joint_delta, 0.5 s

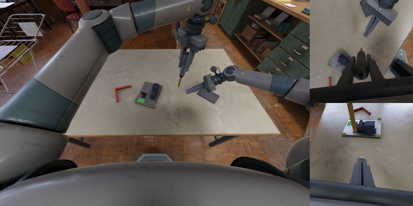R joints 71 60 -94 94 -51 48 -62, 590 -241 83, 5 75 -66, 95 -24 -20, 2. L joints 96 -6 -81 73 -87 99 21, 588 -161 291, 0 0 -100, -85 -53 0, 34. Torso joints 695. Base. Head -1 56. Camera 127 -4 647, 55 0 -84, -1 -100 0

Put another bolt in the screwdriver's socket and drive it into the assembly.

R370481612504632446244503 L486502491506490488503490 T497 B500500500 E499500
